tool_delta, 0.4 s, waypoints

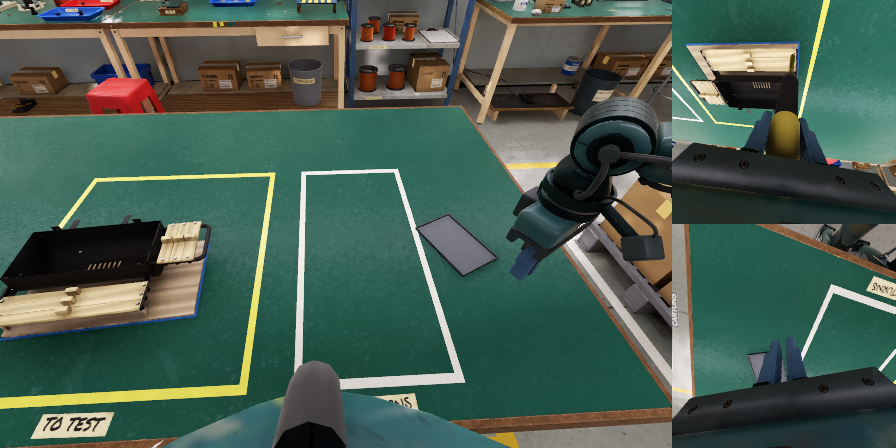R 270 374 284, -1 100 -1, -84 -1 -55, 9. L -547 281 260, 6 90 44, -99 1 12, 35. Base. Camera 520, 0 71 71, 100 0 0

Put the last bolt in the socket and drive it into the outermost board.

R500500500500500500501 L502504503500500500465 B500500500
